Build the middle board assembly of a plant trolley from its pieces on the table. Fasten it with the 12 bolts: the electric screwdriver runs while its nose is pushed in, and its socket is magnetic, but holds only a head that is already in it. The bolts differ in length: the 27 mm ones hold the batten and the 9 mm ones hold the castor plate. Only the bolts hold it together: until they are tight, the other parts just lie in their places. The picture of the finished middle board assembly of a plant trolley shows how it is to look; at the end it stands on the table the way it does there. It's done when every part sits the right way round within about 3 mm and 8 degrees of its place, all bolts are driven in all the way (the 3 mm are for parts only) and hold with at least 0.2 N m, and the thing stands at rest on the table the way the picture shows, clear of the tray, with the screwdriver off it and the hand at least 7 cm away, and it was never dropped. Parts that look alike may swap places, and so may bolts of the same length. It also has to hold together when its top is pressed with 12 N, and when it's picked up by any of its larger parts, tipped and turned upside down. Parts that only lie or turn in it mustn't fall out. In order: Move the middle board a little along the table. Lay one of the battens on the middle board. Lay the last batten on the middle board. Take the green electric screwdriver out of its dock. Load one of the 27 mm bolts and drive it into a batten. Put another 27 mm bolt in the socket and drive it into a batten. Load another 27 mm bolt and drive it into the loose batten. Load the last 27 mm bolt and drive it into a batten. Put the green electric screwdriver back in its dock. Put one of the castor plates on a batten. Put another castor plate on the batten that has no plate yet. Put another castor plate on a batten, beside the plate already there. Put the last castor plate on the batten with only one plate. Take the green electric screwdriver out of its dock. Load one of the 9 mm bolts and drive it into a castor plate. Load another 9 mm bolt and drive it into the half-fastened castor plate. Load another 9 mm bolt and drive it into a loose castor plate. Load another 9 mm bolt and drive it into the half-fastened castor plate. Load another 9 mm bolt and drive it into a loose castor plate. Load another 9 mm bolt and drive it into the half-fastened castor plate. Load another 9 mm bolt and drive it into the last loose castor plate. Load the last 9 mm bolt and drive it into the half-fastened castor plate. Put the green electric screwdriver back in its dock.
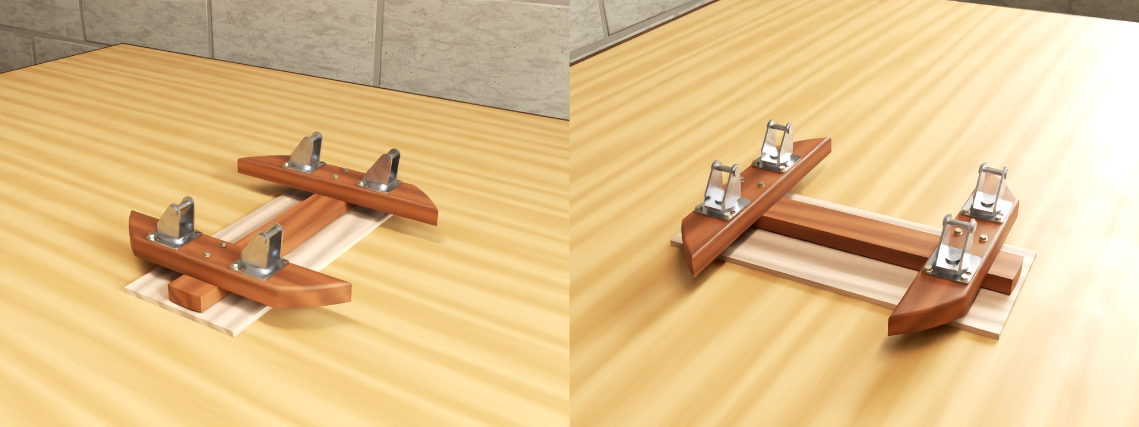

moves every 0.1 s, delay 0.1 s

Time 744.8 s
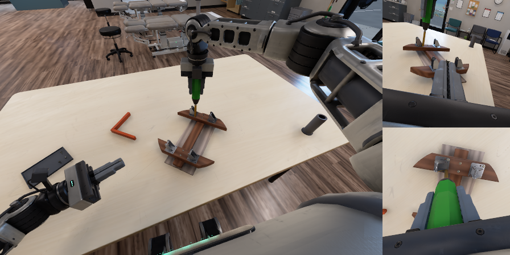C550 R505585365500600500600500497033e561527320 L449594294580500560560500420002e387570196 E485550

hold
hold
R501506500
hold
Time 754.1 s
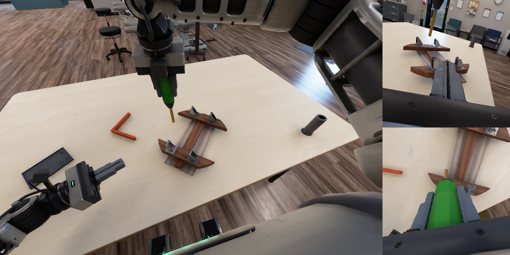C551 R478561328501599511600498504033e550511318 L449595294580500560560500420002e387570195 E485550

R466485459496499501500
R465485459496499500500
R465485459496499500500
R467487460496499501500
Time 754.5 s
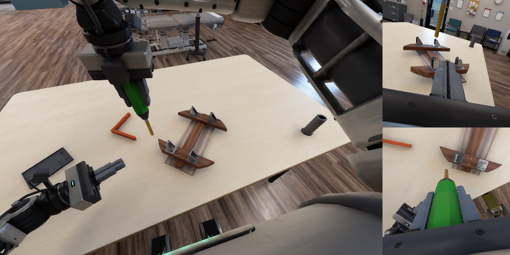C551 R464555310501600505600499506033e534507315 L449595294580500560560500420002e387570195 E485550

R469490462497499501500
R472494465498499501500
R477498471498499500500
R484502480
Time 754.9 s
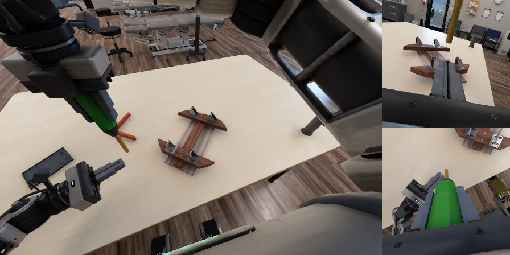C550 R452553295500600501600499508033e522505309 L449595294580500560560500420002e387570195 E485550

R490503488
R495502493
R498501497
hold
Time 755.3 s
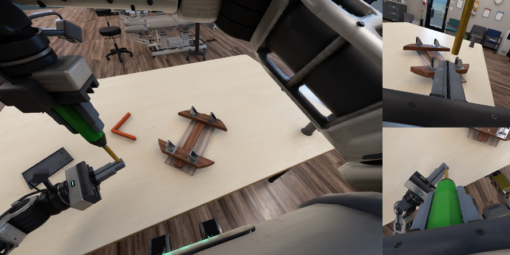C550 R449554291500600500600499508033e518506308 L450595294580500560560500420002e387570195 E485550

hold
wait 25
R500499501
R500500502
R501502503
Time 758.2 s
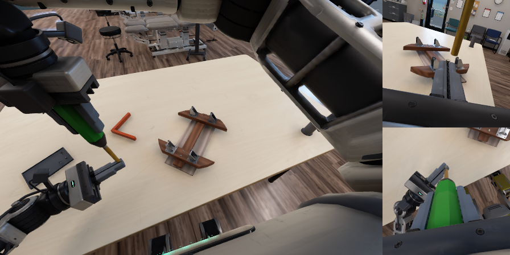C550 R449554292501600500600499508033e518506308 L449595294580500560560500420002e387570195 E485550

R501504504
R500504504
R500503502
R500502501
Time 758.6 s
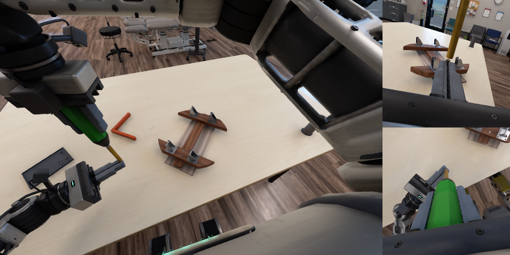C550 R449556293501600500600499508033e519507309 L449595294580500560560500420002e387570195 E485550

R500501500
R500500500
R500500500
hold
R500500499
